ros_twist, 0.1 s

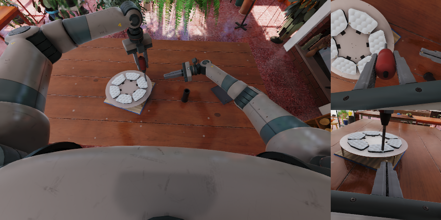R 665 25 91, -9 96 -27, 100 8 -5, 2. L 638 158 200, 0 0 -100, 49 -87 0, 36. Base. Camera 118 3 712, 43 2 -90, 5 -100 0

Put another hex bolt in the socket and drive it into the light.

right_twist: {linear: {x: 0.015, y: 0.058, z: 0.011}, angular: {x: 0.18, y: -0.07, z: 0.02}}
right_gripper: {position: 0.000}
left_twist: {linear: {x: 0.000, y: 0.000, z: 0.000}, angular: {x: 0.00, y: 0.00, z: 0.00}}
left_gripper: {position: 0.000}
cmd_vel: {linear: {x: 0.000, y: 0.000}, angular: {z: 0.00}}
